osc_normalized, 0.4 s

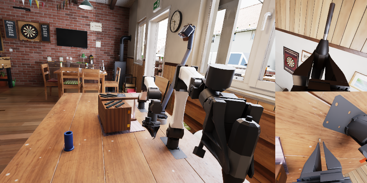R 140 214 26, 13 25 -96, -58 80 13, 12. L 243 773 309, 40 90 -17, -91 40 -1, 34. Camera 474 923 483, -28 -93 -24, -96 27 7

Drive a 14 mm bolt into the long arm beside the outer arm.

[0.009, 0.000, -0.013, -0.006, -0.011, -0.019, 0.68, 0.000, 0.000, 0.000, 0.000, 0.000, 0.000, 0.39]
